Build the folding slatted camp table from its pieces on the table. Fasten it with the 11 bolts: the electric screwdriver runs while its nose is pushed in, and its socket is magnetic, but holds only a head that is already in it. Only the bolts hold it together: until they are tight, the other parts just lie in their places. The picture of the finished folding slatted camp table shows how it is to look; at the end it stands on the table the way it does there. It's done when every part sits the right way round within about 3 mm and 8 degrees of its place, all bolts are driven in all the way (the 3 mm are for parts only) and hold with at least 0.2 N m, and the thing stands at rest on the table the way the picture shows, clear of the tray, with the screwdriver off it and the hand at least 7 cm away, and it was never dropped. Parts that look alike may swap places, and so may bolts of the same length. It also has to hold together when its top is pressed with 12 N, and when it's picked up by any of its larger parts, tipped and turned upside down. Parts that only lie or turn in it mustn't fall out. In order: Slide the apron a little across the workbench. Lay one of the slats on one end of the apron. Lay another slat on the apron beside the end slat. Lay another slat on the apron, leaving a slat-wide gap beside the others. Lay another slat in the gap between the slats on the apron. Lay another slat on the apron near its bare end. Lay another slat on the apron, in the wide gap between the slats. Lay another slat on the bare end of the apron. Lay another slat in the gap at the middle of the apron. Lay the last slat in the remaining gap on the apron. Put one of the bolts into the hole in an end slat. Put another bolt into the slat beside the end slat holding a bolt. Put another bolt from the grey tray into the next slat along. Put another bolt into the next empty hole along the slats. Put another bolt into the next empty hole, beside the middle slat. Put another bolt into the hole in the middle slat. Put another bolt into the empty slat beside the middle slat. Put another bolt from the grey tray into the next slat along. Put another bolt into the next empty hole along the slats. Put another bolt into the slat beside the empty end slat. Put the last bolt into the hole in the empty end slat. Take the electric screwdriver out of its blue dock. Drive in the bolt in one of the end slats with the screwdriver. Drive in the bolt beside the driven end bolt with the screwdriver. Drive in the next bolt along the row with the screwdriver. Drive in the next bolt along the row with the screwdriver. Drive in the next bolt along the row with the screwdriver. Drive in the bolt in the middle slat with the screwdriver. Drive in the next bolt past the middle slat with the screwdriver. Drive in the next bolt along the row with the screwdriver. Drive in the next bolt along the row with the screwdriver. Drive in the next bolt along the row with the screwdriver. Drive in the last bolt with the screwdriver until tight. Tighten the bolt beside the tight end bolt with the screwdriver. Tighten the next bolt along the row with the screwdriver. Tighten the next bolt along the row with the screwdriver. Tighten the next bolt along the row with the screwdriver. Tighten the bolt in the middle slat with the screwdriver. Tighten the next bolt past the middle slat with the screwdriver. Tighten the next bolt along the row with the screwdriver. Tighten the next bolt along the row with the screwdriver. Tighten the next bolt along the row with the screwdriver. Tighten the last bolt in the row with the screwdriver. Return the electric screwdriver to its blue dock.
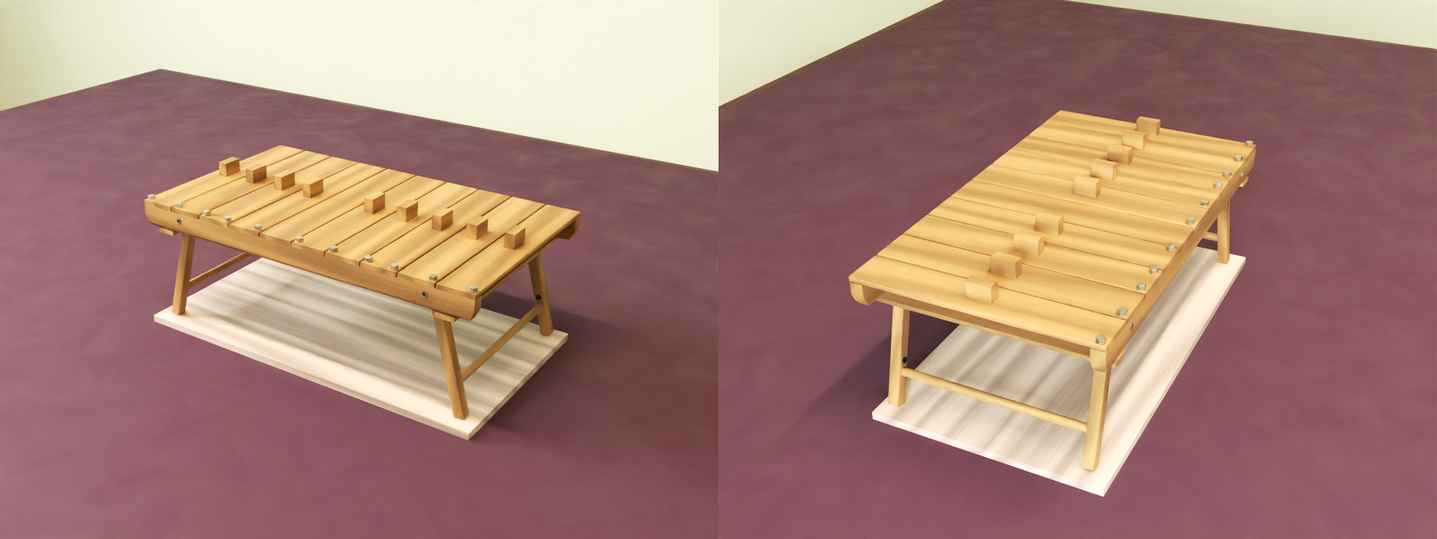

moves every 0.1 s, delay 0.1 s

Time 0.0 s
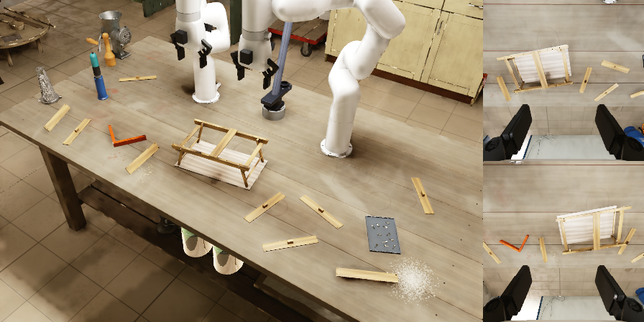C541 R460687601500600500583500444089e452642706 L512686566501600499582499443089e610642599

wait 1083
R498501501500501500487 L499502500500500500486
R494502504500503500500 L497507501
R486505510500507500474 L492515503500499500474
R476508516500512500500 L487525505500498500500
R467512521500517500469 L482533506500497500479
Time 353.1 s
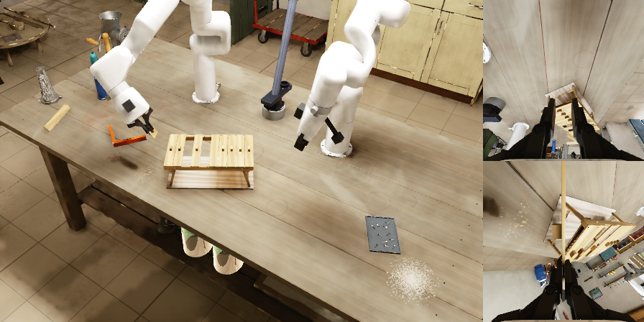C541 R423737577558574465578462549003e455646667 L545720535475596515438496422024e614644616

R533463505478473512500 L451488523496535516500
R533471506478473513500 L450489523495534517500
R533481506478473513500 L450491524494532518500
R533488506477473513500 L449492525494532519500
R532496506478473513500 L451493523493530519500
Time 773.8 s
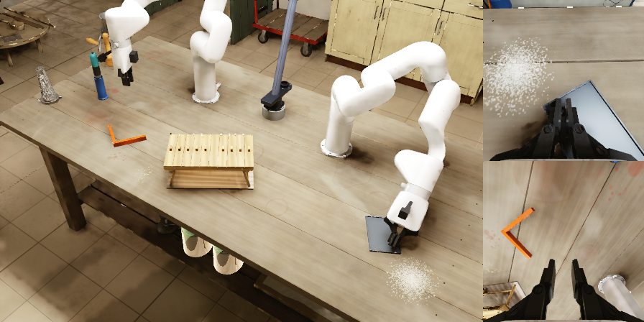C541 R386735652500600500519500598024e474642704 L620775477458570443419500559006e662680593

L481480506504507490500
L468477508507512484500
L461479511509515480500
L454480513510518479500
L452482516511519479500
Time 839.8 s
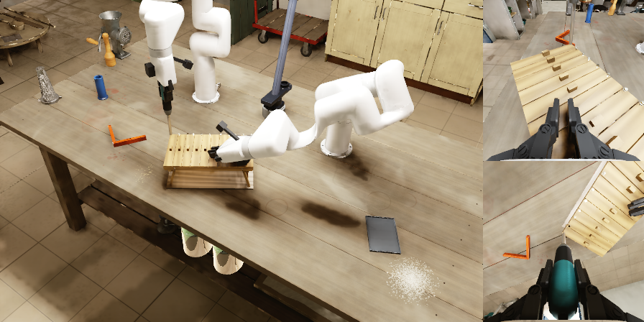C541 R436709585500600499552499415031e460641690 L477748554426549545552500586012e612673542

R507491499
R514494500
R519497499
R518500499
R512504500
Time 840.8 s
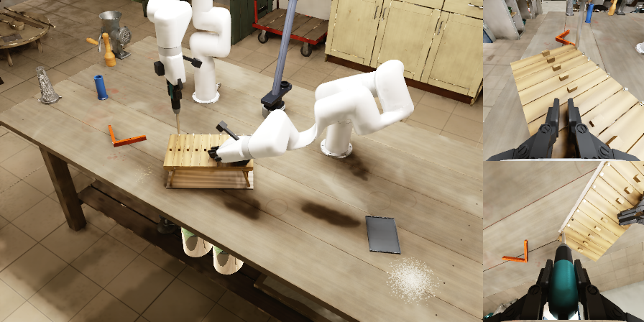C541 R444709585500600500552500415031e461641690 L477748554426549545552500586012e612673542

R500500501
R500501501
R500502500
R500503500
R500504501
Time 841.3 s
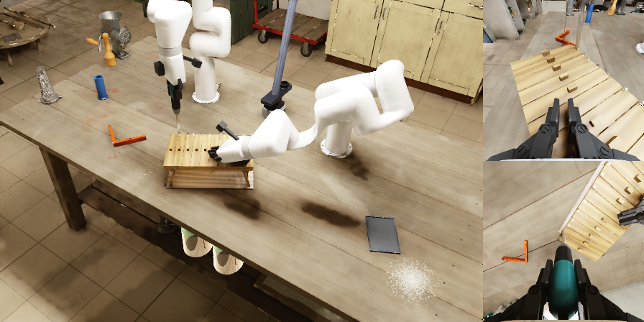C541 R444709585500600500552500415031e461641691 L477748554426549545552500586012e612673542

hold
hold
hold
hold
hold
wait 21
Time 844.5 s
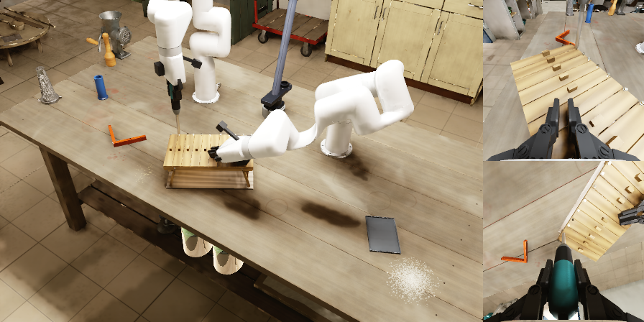C541 R444710585500600499552499415031e461641692 L477748554426549545552500586012e612673542

R500508502
hold
hold
R501506502
hold
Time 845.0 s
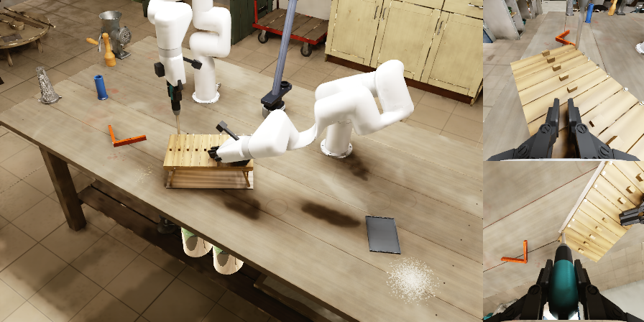C541 R444710585500600498552499415031e461641692 L477748554426549545552500586012e612673542

hold
hold
hold
hold
R500506501
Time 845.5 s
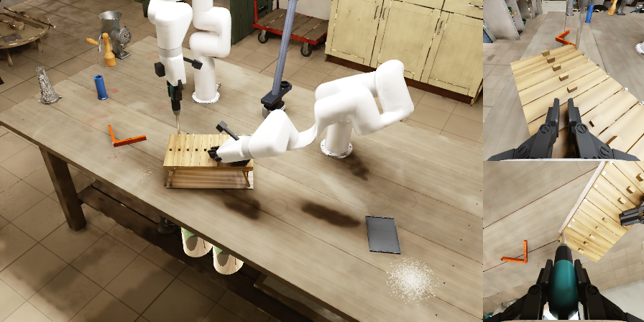C541 R444710585500600498552499415031e461641692 L477748554426549545552500586012e612673542

hold
hold
hold
hold
hold
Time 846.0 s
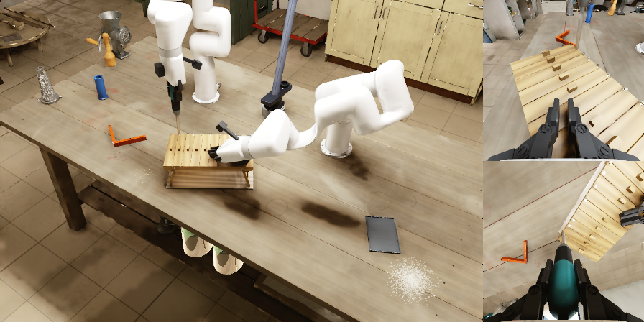C541 R444710585500600498552499415031e461641692 L477748554426549545552500586012e612673542

hold
hold
R501505501
hold
hold
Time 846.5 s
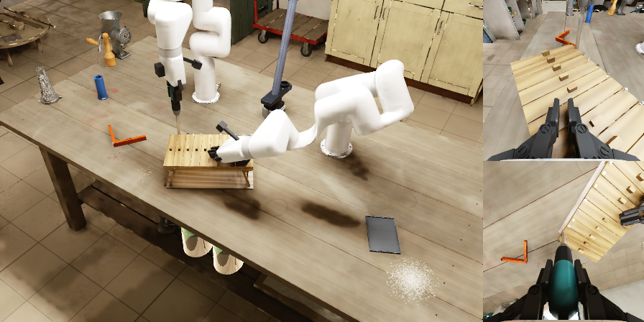C541 R444710585500600499552499415031e461641692 L477748554426549545552500586012e612673542

hold
R500505501
hold
hold
hold
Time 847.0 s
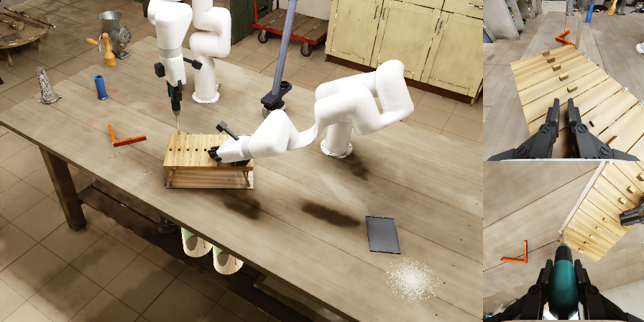C541 R444710585500600499552499415031e461641692 L477748554426549545552500586012e612673542

hold
hold
hold
hold
hold
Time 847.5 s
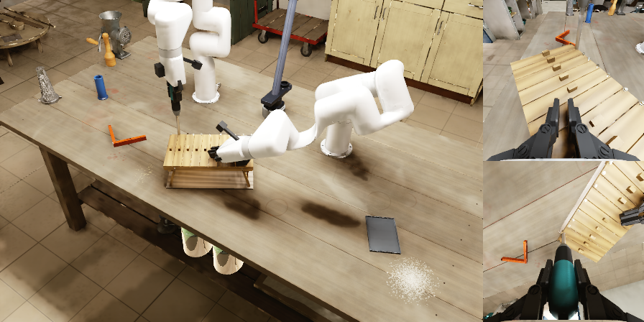C541 R444710585500600499552499415031e461641691 L477748554426549545552500586012e612673542

hold
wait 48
R500502500
R500500499
R500498499
R500496500
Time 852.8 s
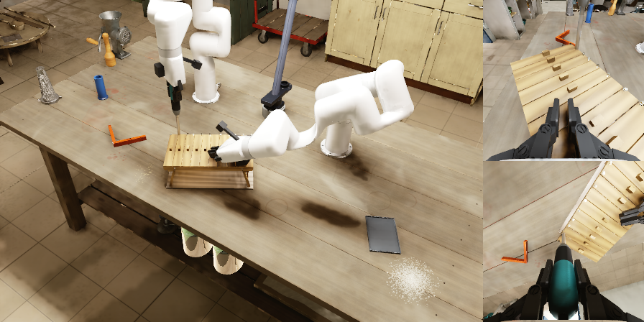C541 R444710585500600499552499415031e461641691 L477748554426549545552500586012e612673542

R500493500
R501490500
R506489500
R513494500
R519497500
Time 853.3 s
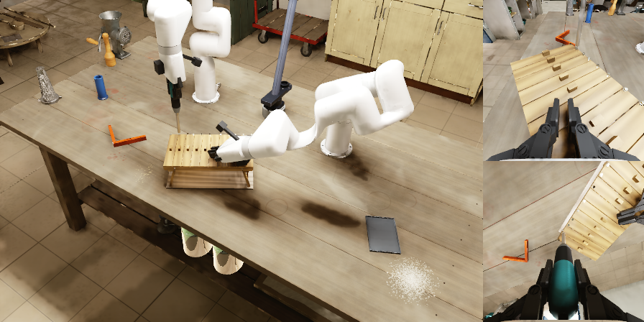C541 R446707585500600500552500415031e461641691 L477748554426549545552500586012e612673542

R519499499
R512503500
R505505500
R500504500
R500503500
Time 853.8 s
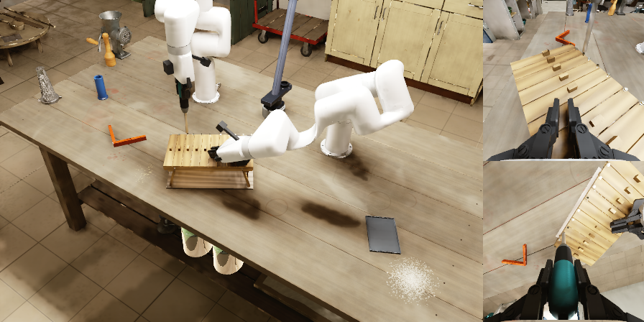C541 R452708585500600500552500415031e462641692 L477748554426549545552500586012e612673542

hold
R500501500
hold
hold
R500501500
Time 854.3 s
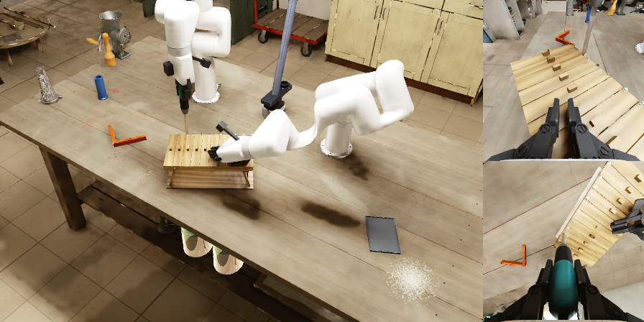C541 R452709585500600500552500415031e462641692 L477748554426549545552500586012e612673542

R500502500
R500503501
hold
R500503501
hold
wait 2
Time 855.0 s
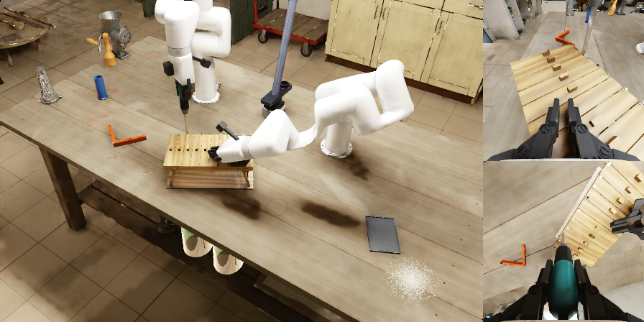C541 R452709585500600499552499415031e462641692 L477748554426549545552500586012e612673542

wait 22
R500504501
R501505501
R501506502
R501507502
R500508502
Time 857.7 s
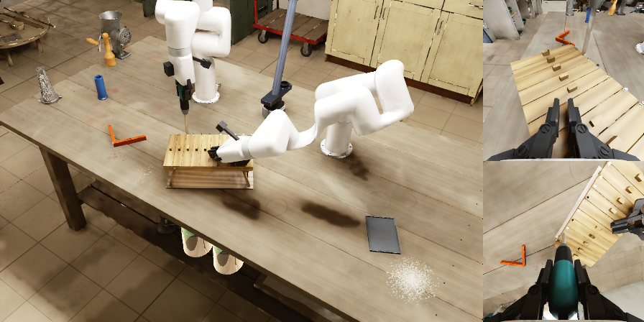C541 R452710585500600499552499415031e462641692 L477748554426549545552500586012e612673542

R500508502
hold
R500507502
hold
hold
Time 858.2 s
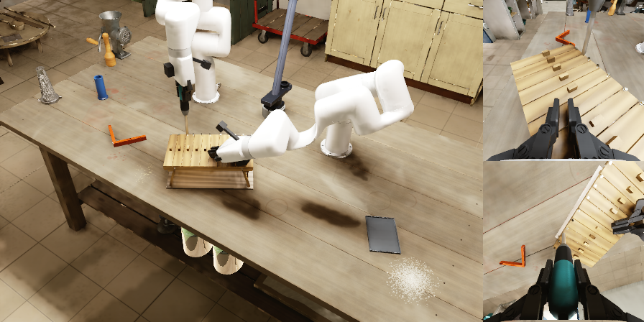C541 R452710585500600499552499415031e462641692 L477748554426549545552500586012e612673542

hold
R500505502
hold
hold
hold
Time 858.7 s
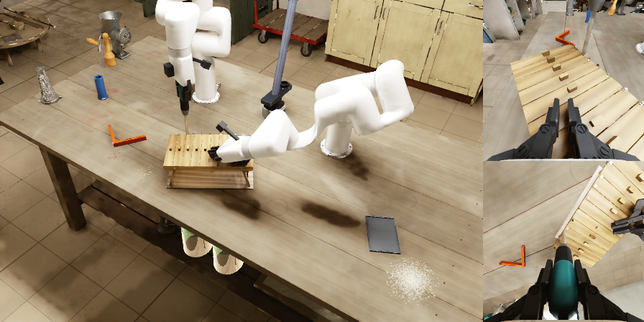C541 R452710585500600499552499415031e462641693 L477748554426549545552500586012e612673542

hold
hold
R500505501
hold
hold
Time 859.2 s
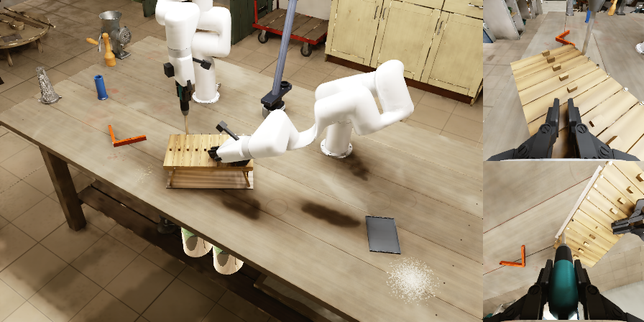C541 R452710585500600499552499415031e462641692 L477748554426549545552500586012e612673542

hold
hold
hold
hold
hold
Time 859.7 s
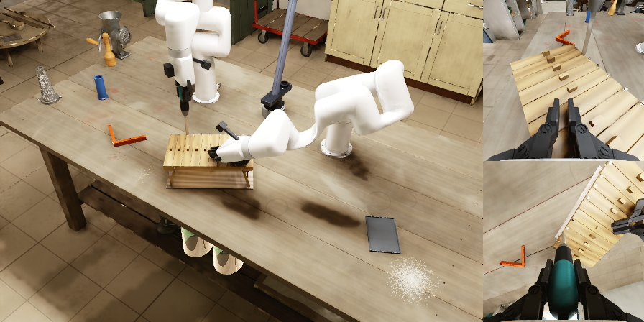C541 R452710585500600499552499415031e462641692 L477748554426549545552500586012e612673542

hold
hold
hold
hold
hold
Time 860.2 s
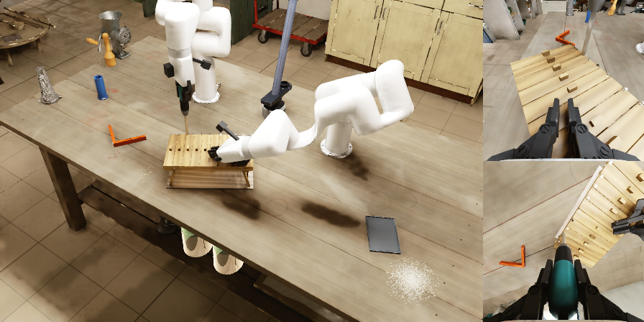C541 R452710585500600499552499415031e462641692 L477748554426549545552500586012e612673542

hold
hold
hold
hold
hold
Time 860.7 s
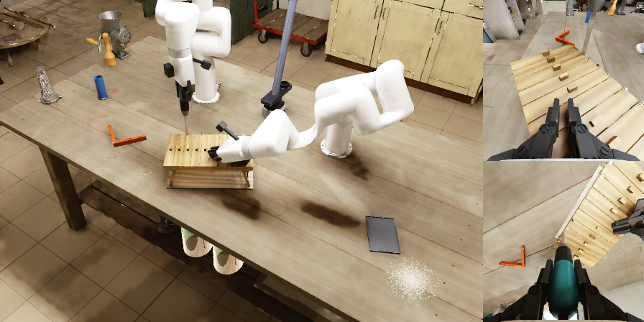C541 R452711585500600499552499415031e462641692 L477748554426549545552500586012e612673542

hold
hold
hold
hold
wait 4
R500502500
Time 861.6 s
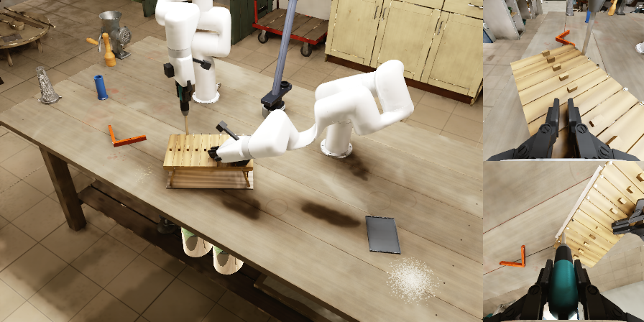C541 R452711585500600499552499415031e462641692 L477748554426549545552500586012e612673542

R500500500
R500498499
R500496500
R500493500
R500490500
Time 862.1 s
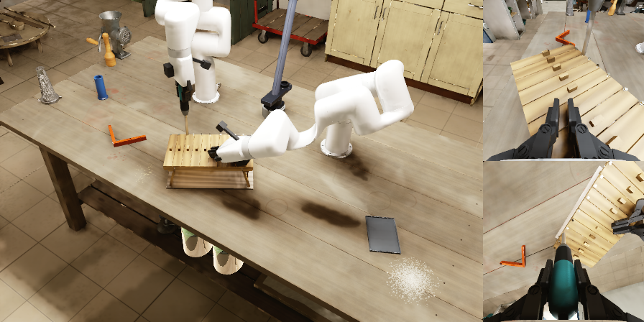C541 R452710585500600499552499415031e462641692 L477748554426549545552500586012e612673542

R503489499
R508493499
R513495500
R514498500
R511502500
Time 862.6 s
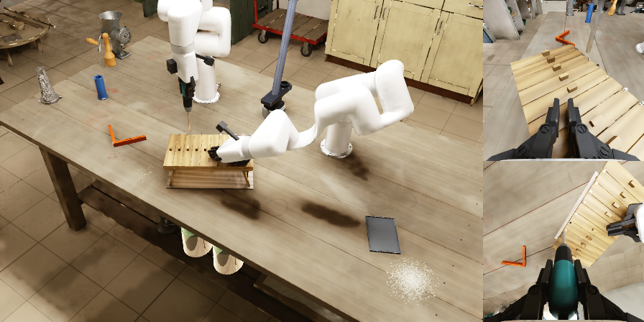C541 R456706585500600500552500415031e462641692 L477748554426549545552500586012e612673542

R506505500
R501504500
R500503500
R500502499
R499501500
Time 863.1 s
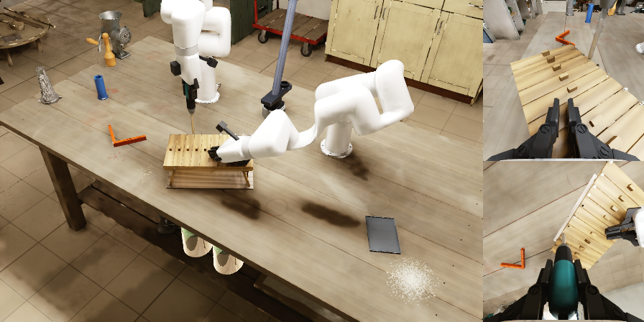C541 R458709585500600500552500415031e462641692 L477748554426549545552500586012e612673542

R499500500
R499500500
R500501500
R500502500
R500503501
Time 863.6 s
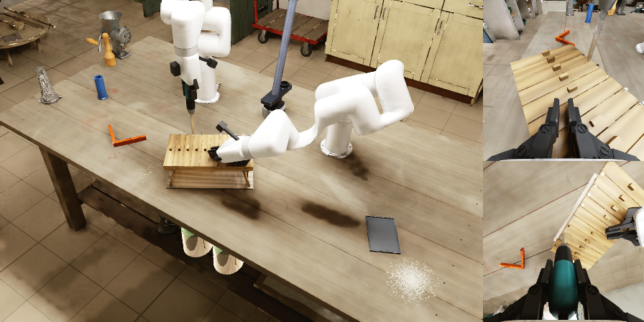C541 R457709585500600500552500415031e462641692 L477748554426549545552500586012e612673542

hold
R500504501
R500504501
hold
hold
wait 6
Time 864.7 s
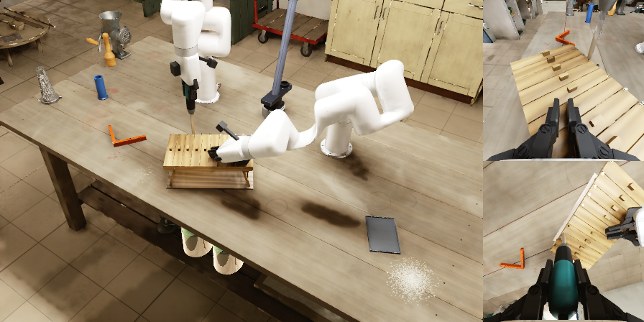C541 R457709585500600499552499415031e462641692 L477748554426549545552500586012e612673542

hold
hold
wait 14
R500504501
R500505501
R500506502
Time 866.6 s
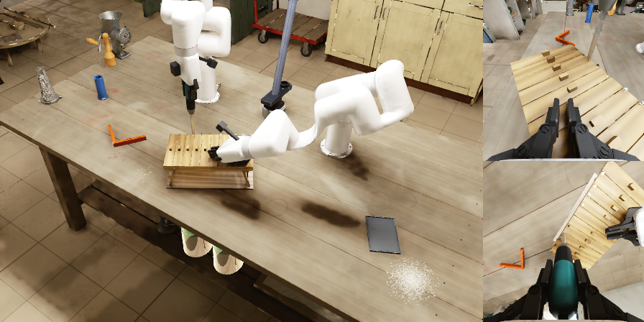C541 R457709585500600499552499415031e462641692 L477748554426549545552500586012e612673542

R500507502
R501508502
R501509502
hold
hold
